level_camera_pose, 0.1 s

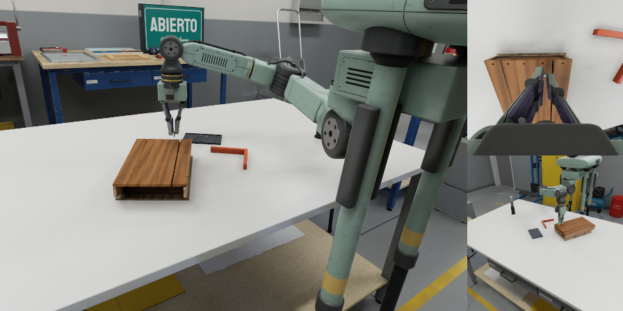R -173 347 988, 1 100 -1, 100 -1 7, 6. Base. Camera 460, 2 40 92, 100 -5 0
R457587497501600499600499507006 B500500500

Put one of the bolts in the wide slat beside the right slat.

R456589500500600500600500507007
